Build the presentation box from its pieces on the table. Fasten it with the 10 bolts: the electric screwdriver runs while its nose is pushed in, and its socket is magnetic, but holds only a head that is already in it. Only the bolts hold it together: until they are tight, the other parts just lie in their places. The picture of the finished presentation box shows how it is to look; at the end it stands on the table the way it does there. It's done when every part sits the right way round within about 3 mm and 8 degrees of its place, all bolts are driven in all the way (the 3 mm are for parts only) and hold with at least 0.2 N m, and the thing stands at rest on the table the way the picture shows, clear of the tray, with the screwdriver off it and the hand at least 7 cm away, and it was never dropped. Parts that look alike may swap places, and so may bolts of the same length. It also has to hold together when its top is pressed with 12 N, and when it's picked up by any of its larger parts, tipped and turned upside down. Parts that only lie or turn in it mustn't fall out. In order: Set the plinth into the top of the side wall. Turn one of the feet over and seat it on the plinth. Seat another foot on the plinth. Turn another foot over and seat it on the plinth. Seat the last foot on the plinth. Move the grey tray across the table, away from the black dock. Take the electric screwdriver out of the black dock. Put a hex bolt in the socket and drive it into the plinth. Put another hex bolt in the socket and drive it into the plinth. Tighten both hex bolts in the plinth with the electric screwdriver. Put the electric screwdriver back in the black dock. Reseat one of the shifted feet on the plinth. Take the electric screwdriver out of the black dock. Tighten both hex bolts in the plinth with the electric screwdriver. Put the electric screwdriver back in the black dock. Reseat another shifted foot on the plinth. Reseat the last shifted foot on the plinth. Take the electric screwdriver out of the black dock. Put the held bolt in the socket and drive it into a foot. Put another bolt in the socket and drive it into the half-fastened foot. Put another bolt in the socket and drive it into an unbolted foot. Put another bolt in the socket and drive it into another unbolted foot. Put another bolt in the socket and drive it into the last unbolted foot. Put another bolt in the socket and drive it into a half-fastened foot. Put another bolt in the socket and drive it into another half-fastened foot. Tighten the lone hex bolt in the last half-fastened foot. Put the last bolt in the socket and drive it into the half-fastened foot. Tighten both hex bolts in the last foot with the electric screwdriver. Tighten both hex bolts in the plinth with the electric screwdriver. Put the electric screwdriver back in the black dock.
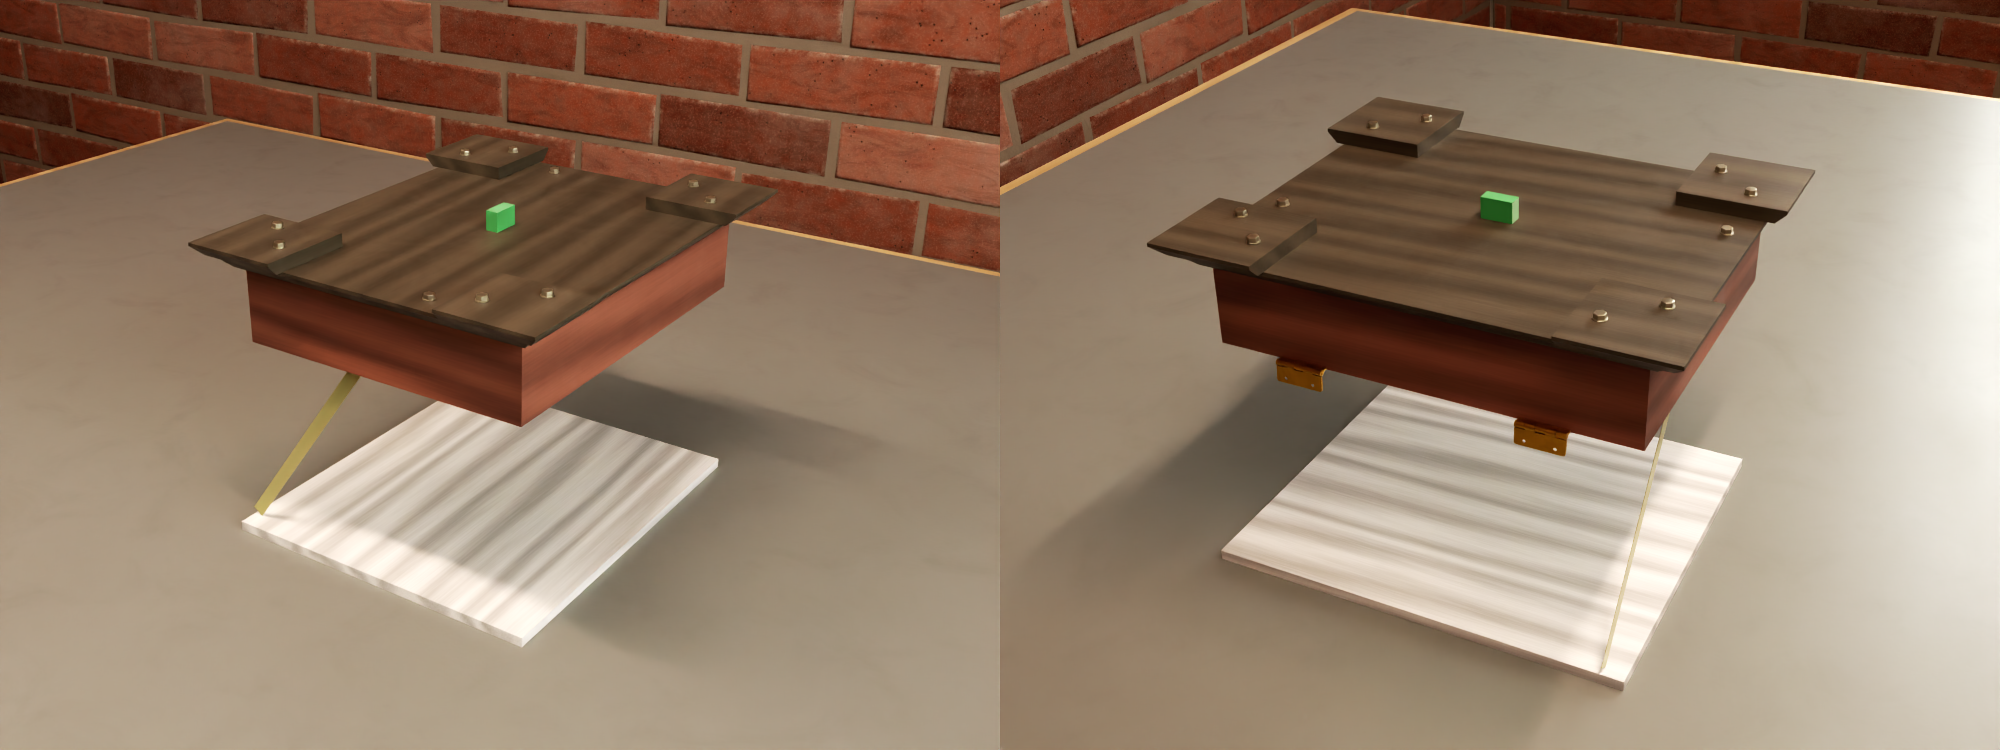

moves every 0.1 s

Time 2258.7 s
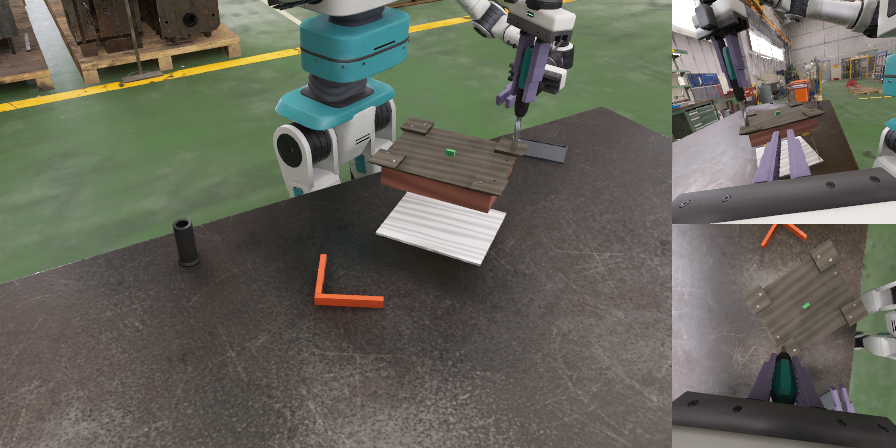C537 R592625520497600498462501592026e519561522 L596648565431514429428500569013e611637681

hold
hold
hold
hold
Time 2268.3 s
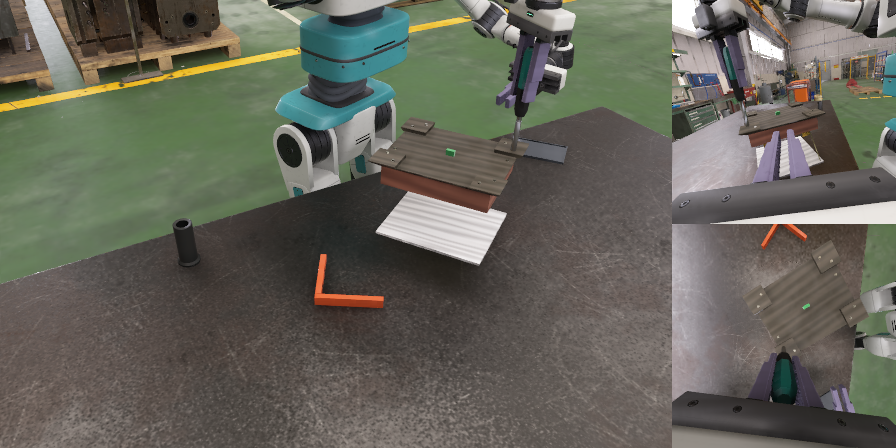C537 R592625520497600498462501592026e519561522 L596648565431514429428500569013e611637681

hold
hold
hold
hold
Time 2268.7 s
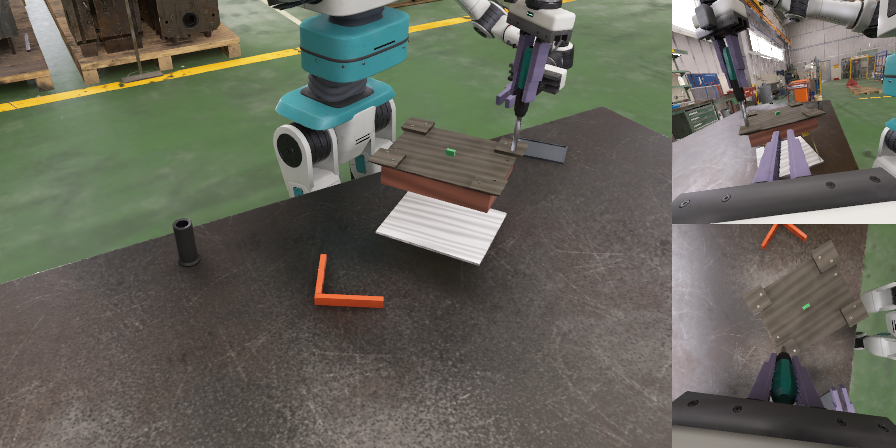C537 R592625520497600498462501592027e519561522 L596648565431514429428500569013e611637682

hold
hold
hold
hold
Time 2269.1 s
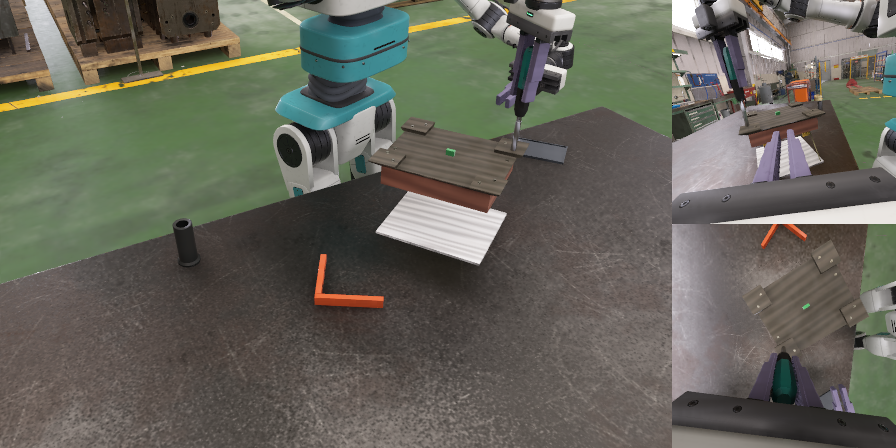C537 R592625520497600498462501592027e519561522 L596648565431514429428500569013e611637681

hold
hold
R500503500
R502507500
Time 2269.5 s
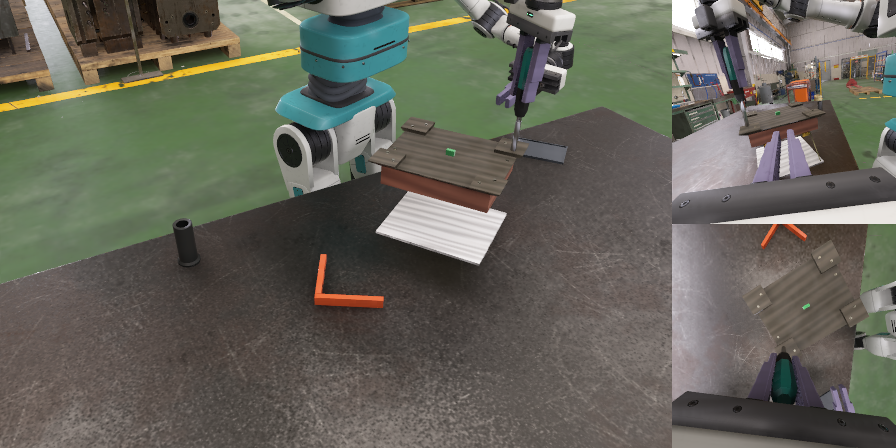C537 R592625520496600498462500592027e519561522 L596648565431514429428500569013e611637681

R502508500
R501505500
R500501500
R500498500
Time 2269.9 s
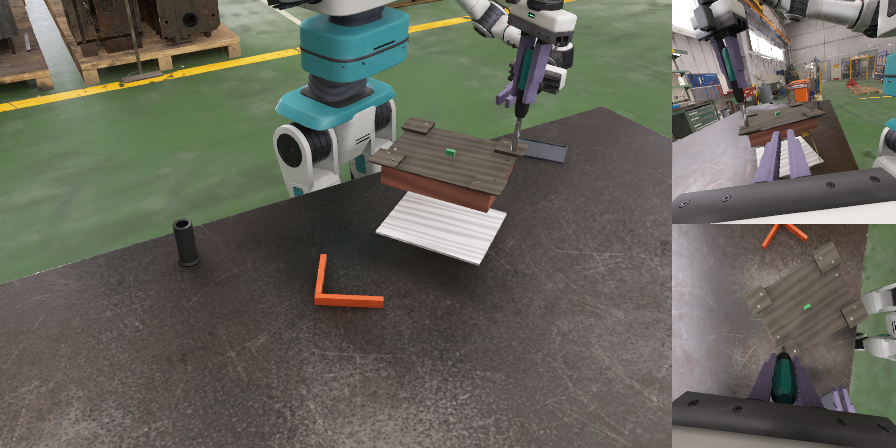C537 R592625520496600498461500592027e520561523 L596648565431514429428500569013e611637682

R500498500
hold
hold
hold
